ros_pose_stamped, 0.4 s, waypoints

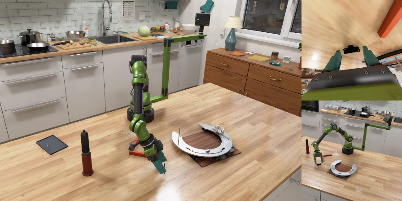R 453 -203 29, 35 37 -86, -74 67 -1, 67. Camera 1101 -796 747, -71 56 -42, 61 79 3
pose: {position: {x: 0.4532, y: -0.2035, z: 0.0295}, orientation: {x: -0.391, y: 0.881, z: 0.102, w: 0.246}}
gripper: {position: 0.0666}

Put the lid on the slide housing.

pose: {position: {x: 0.4540, y: -0.2020, z: 0.0225}, orientation: {x: -0.391, y: 0.881, z: 0.102, w: 0.246}}
